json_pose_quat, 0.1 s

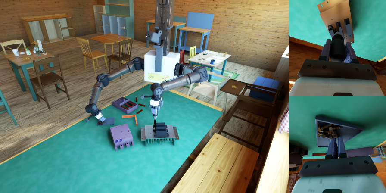R 532 -376 29, -39 26 -88, -53 -85 -2, 6. L 576 127 291, 0 -2 -100, -99 13 0, 37. Base. Camera 1535 409 1024, -80 -30 -53, -36 93 0
{"right": {"position": [0.532, -0.376, 0.029], "rotation": [0.073, -0.934, 0.263, 0.229], "gripper": 0.006}, "left": {"position": [0.576, 0.127, 0.291], "rotation": [0.005, 0.661, -0.750, 0.007], "gripper": 0.037}, "base": [0.000, 0.000, 0.000]}

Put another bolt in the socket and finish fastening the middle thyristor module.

{"right": {"position": [0.527, -0.377, 0.019], "rotation": [0.066, -0.933, 0.266, 0.233], "gripper": 0.000}, "left": {"position": [0.575, 0.128, 0.292], "gripper": 0.000}}
